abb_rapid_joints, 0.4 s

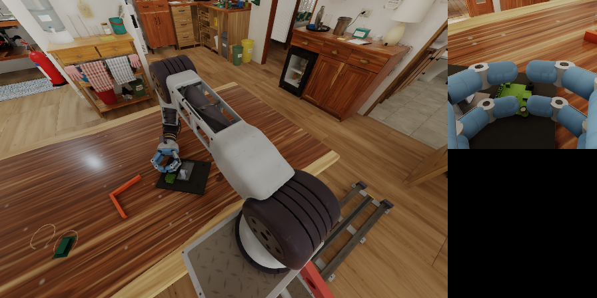R joints -3 72 78 34 99 -73, 707 165 810, -83 50 -26, 52 85 -1, 6, tips 18 -11 130, 18 11 130, -18 11 131, -18 -11 131. Torso joints 412. Base. Head -34 50. Camera 275 147 1378, 53 -36 -77, -56 -83 0
MoveAbsJ [-3.5,72.2,78.5,34.1,99.4,-73.1], vmax, fine, tool0;
g_MoveTo 6.1;
Set_thumb [18.4,-11.0,130.5];
Set_index [18.4,11.1,130.4];
Set_middle [-18.4,11.1,130.7];
Set_ring [-18.4,-11.1,130.6];
Set_torso [412.0];
Set_base [0.0,0.0,0.0];
Set_head [-34.1,50.0];

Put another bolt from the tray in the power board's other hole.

MoveAbsJ [-3.5,73.2,76.7,34.2,100.1,-72.7], vmax, fine, tool0;
g_MoveTo 6.4;
Set_thumb [18.4,-11.4,131.0];
Set_index [18.4,11.3,131.0];
Set_middle [-18.4,10.4,130.7];
Set_ring [-18.4,-11.3,130.5];
Set_torso [422.0];
Set_base [0.0,0.2,0.0];
